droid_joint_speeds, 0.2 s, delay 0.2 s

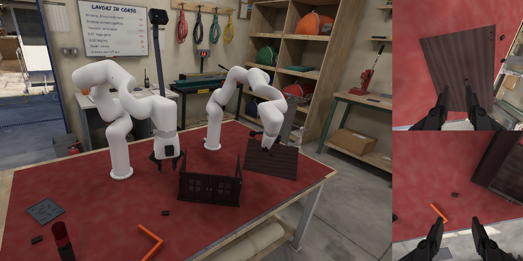R joints 49 -17 -31 129 -9 67 -143, 442 -229 247, -1 0 -100, 24 97 0, 50. L joints 113 -24 -102 116 -40 89 -123, 462 399 179, -32 38 -87, -42 76 49, 29. Camera 1110 -556 762, -74 52 -42, 55 83 5

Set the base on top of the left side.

[-0.03, 0.39, -0.12, 0.29, 0.16, -0.64, 0.00, 0.48, 0.20, -0.24, -0.33, -0.07, -0.31, 0.07, 0.23, 0.67]
